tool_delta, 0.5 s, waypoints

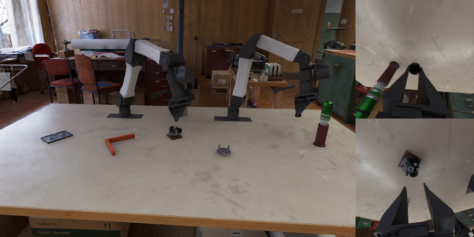R -1 377 1042, 31 95 -2, 30 -8 95, 42. L 564 382 1107, 12 96 -27, 55 16 82, 24. Camera 476, 0 35 94, 100 0 0

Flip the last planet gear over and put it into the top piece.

R511496466490450538500 L573404466529472551496
